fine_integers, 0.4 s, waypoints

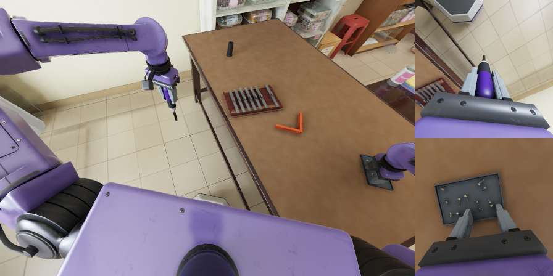R 404 -680 19, -2 -35 -94, -100 7 -1, 54. L 479 231 240, 0 1 -100, 24 97 0, 31. Base. Camera 114 12 645, 47 9 -88, 19 -98 0
40410,-68046,1941,19460,-20967,3632,5369,47936,23051,24038,-3778,-31165,-75,3097,0,0,0

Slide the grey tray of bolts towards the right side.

40138,-61714,1629,19620,-20936,3442,5362,47963,23024,24106,-3775,-31168,-79,2092,-1,0,-3
